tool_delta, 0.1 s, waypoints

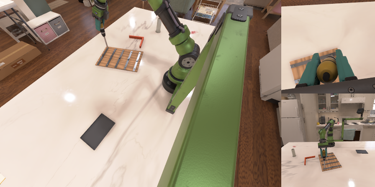R -270 354 717, -39 91 12, 33 1 94, 33. Camera 530, 0 87 50, 100 0 0

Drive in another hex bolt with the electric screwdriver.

R502500508501500501490
